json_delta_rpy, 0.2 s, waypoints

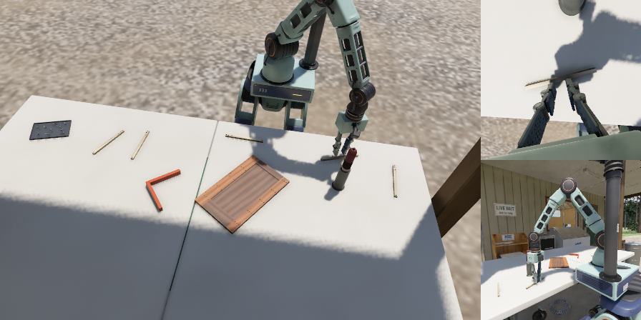R 323 292 36, 0 0 -100, 34 -94 0, 24. Base. Camera 1334 -17 1035, -66 -6 -75, -15 99 5

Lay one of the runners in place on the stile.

{"arm": {"position": {"x": 1.7, "y": 1.0, "z": -3.0}, "rotation": {"roll": 0.0, "pitch": -0.1, "yaw": 0.0}}, "base": {"forward": 0.0, "left": 0.1, "turn_left": 0.0}}
